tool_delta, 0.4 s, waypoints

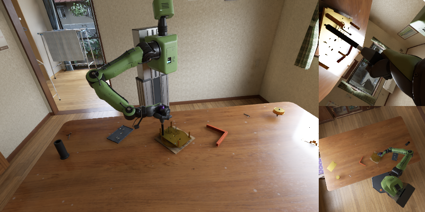R 37 493 728, 87 5 -50, 49 4 87, 0, tips 35 65 102, 20 37 68, 5 36 68, -9 33 62. Base. Camera 1440, -3 51 86, 100 6 0

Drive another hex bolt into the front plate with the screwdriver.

R501501502501502500500t499503497i501508488m500507490r499510492 B500500500
